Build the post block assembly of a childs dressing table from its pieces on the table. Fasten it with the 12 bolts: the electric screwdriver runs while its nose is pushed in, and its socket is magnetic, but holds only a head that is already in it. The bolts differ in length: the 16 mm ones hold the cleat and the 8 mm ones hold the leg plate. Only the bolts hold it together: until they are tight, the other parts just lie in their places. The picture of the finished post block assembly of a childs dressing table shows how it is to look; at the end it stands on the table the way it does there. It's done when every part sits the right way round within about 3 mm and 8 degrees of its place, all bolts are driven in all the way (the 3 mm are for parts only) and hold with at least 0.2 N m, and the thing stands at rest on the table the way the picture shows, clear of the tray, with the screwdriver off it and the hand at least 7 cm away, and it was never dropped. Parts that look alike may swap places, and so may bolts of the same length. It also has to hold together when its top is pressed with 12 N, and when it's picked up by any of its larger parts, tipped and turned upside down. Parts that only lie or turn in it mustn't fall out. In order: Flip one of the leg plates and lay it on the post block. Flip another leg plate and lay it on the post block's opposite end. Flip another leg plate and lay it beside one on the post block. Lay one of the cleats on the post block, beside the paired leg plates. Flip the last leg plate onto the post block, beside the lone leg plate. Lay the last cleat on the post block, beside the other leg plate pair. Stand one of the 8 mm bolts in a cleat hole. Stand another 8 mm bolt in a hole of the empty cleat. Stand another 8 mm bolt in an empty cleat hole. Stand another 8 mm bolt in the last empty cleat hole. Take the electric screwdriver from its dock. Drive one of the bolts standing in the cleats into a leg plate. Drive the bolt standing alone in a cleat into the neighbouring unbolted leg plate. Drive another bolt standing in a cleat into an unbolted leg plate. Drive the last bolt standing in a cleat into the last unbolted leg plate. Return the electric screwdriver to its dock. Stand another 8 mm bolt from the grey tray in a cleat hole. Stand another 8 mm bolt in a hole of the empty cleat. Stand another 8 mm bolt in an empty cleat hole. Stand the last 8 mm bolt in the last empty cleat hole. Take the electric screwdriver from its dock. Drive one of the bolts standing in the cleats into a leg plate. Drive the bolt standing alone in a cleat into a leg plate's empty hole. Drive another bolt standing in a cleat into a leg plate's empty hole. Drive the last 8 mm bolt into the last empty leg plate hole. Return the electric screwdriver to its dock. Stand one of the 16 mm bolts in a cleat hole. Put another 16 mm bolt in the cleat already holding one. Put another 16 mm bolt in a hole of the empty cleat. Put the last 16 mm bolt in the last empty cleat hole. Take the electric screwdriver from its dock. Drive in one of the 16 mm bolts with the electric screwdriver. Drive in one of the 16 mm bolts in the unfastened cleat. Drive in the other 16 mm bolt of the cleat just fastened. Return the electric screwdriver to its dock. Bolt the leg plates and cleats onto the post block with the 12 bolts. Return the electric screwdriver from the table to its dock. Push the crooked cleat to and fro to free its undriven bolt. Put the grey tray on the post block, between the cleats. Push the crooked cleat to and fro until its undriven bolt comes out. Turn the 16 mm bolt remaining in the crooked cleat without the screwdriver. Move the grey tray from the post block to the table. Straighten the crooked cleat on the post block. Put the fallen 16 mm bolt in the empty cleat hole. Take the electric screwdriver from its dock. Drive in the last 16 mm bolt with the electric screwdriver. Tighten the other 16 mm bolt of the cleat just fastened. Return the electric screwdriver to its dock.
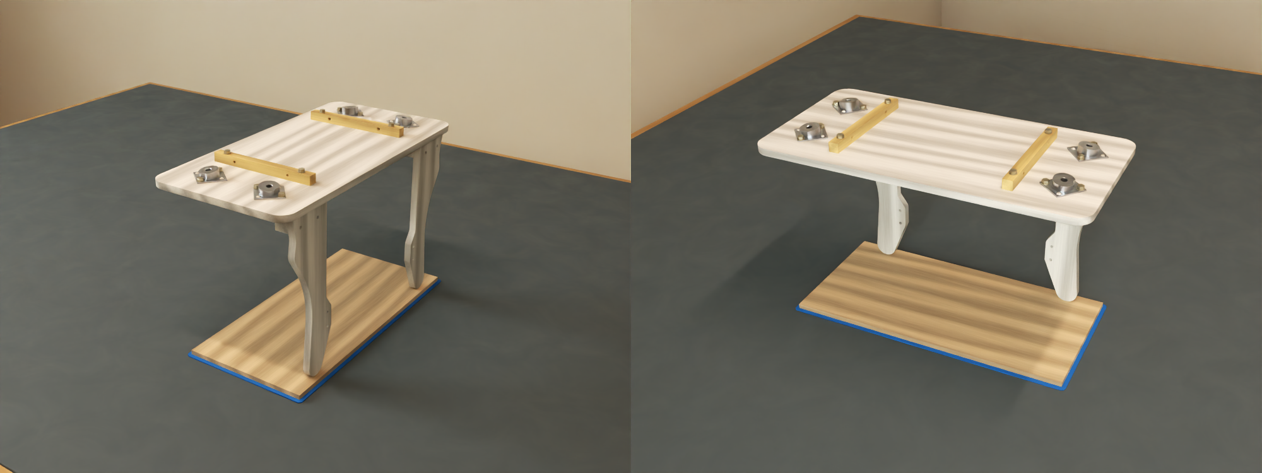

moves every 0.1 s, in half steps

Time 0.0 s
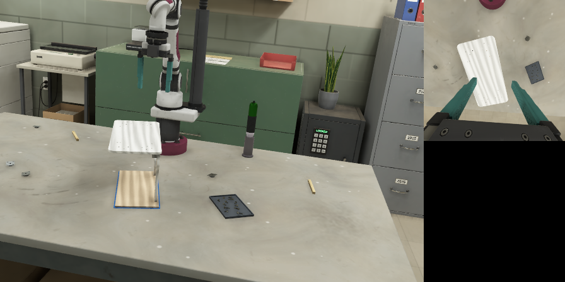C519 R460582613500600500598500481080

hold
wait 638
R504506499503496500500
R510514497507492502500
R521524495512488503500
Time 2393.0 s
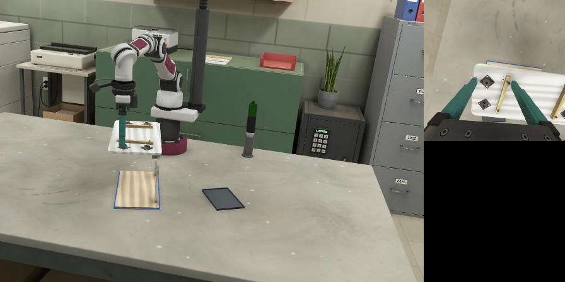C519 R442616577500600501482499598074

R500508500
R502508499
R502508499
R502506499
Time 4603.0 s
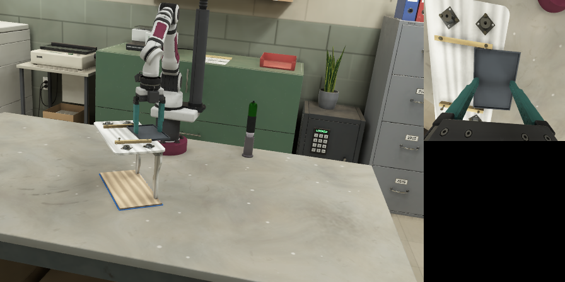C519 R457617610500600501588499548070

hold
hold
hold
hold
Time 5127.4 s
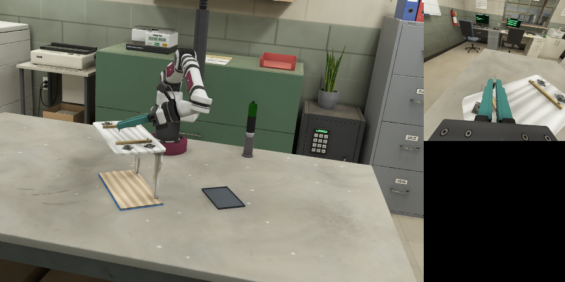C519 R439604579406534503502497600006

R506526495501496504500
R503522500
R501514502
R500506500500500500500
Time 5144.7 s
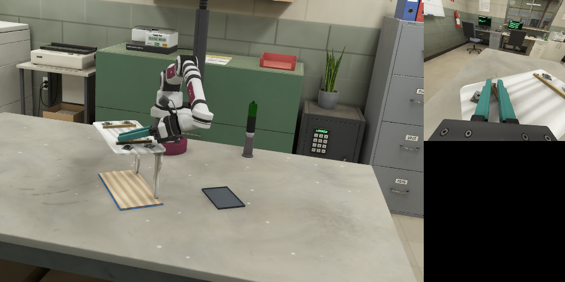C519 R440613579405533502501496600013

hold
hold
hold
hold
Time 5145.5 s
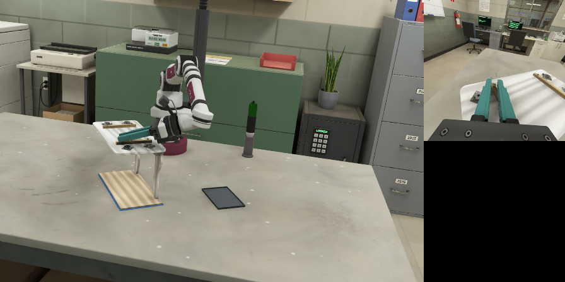C519 R440613579405533502501496600013

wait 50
R500496500
R502492499
R506482498
R514472499497500500500
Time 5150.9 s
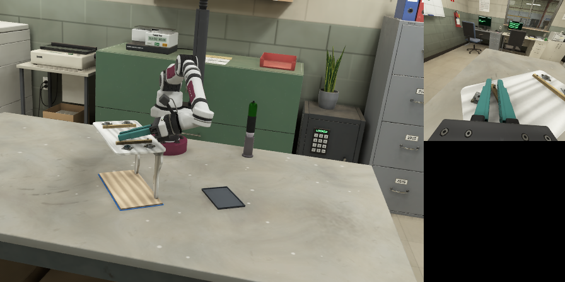C519 R440611578405533502501495600013

R527468500493500498500
R540470497488500497500
R556482498480502497500
R572496499472502496500
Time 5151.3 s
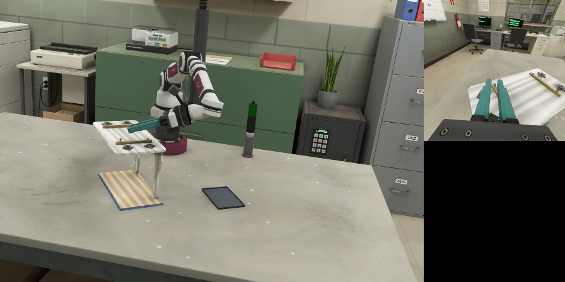C519 R447606578406534500500502600013

R584506502467502492500
R592508506464502492500
R594508510463502490500
R596506511463502487500
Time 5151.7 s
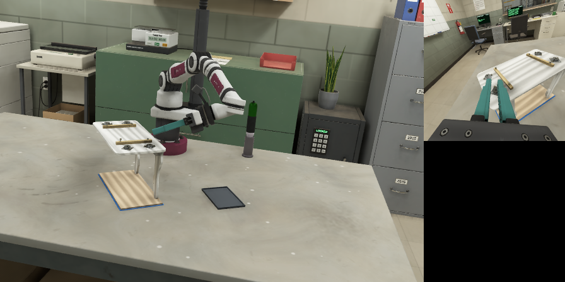C519 R467607580408539491503530595013

R595504514465502486500
R595502517465502486500
R597502520465502483500
R597500523467502482500
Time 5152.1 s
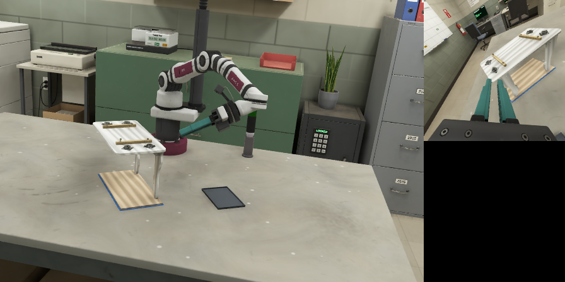C519 R487607583413544480508553585013

R596500528467502482500
R594502532467504479500
R595502537469504478500
R594500540469504478500
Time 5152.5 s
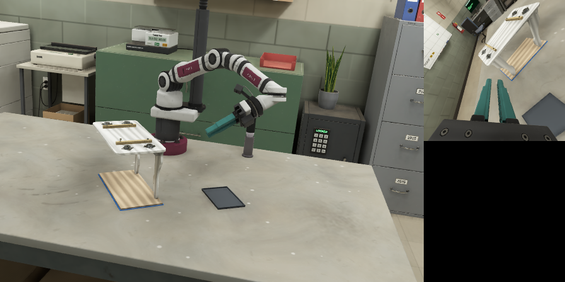C519 R505607589418550472517568572013

R596500546471504477500
R594498550472504476540
R594496552471504474540
R593494555473504473540
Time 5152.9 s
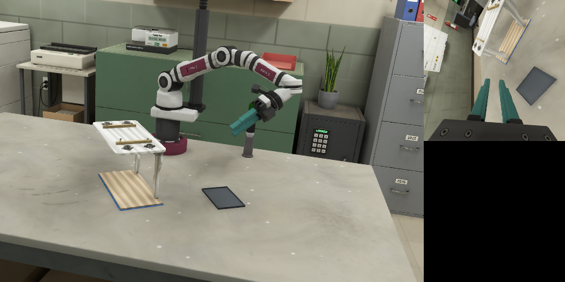C519 R527607601427556461532578553027

R592492561474506472531
R588492564477506472500
R584494570479506471500
R583496575480506470500
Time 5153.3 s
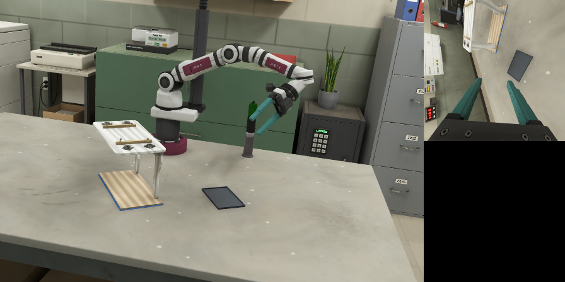C519 R544605613436561454547579539058

R580496578483508470500
R580496580483508470500
R576496583485508469500
R573496585486508468500
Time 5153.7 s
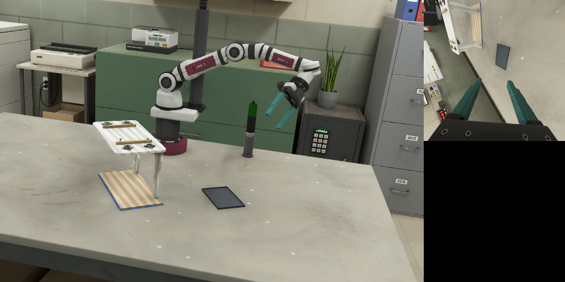C519 R562604632449568447568569524058

R567498587487510470500
R561498589489512468500
R555500594492512469500
R549502596492514469500
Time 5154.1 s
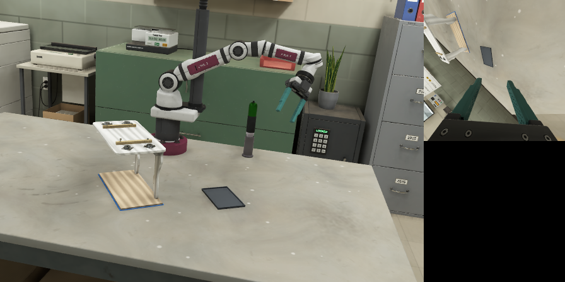C519 R574604648460573445582556514058

R543504598493516470500
R537506600494518472500
R528512601497520472500
R519518606497522472500
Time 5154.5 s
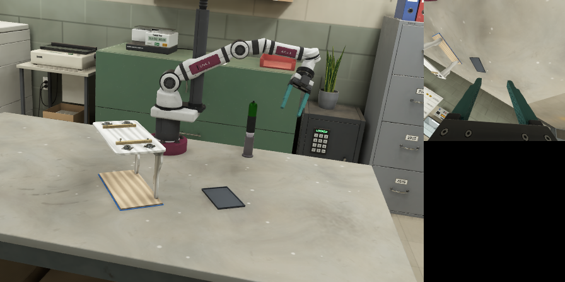C519 R582606672470578445593536500058

R509522606497526475500
R499524603497528480500
R489528596495532484500
R478532588495534486500
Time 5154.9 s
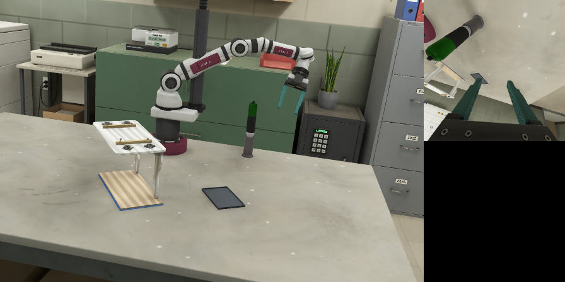C519 R582610693472580448596520480058

R469538575493536490500
R460542564491536492500
R459546553491536494500
R461546544489536498500
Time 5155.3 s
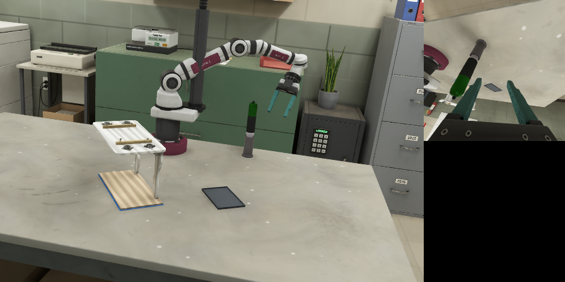C519 R576618706466579450590512458058

R462548536487536500500
R461548529486536498500
R459546523484534499500
R459544515486532501500
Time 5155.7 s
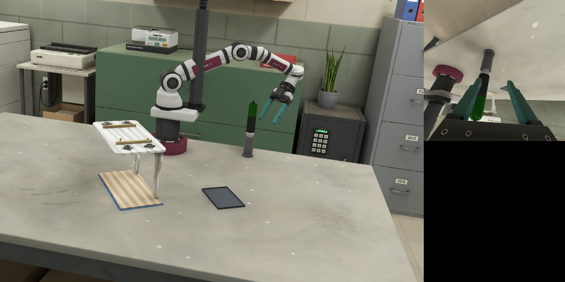C519 R567629714453574452574504433058

R462536506488526501500
R466528498490518500500
R474516495494512499500
R481508494
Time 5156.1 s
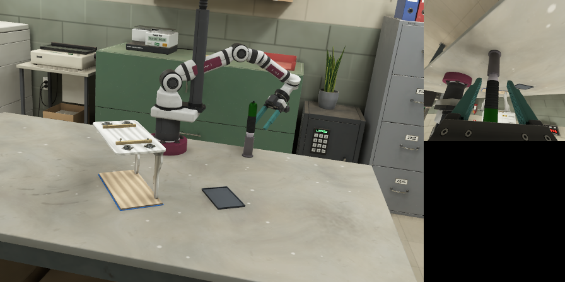C519 R559635714446570454564498423058

R489502496500502500500
hold
R499500498
hold
